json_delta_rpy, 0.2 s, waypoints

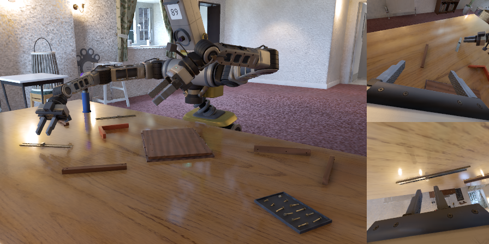R 728 -206 810, 70 41 -59, -50 86 0, 30. L 621 271 979, 58 -50 -64, -66 -75 0, 110. Base. Camera 1310 906 1151, -77 -59 -26, -61 79 0

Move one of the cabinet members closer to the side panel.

{"right": {"position": {"x": 7.8, "y": 7.5, "z": -10.4}, "rotation": {"roll": -0.2, "pitch": -0.2, "yaw": -0.3}, "grip": 0.26}, "base": {"forward": 0.0, "left": -0.1, "turn_left": 0.0}}
